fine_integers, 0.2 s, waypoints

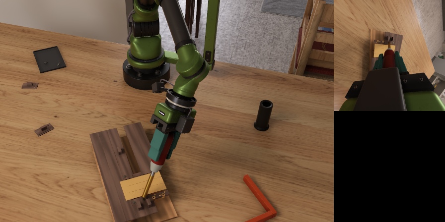R 481 208 169, 46 -20 -87, 74 -45 50, 31. Camera 1050 395 856, -70 -21 -68, -29 96 1
48091,20770,16887,23310,13432,4285,3122

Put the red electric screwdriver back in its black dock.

47411,21186,18628,23360,13409,4352,23
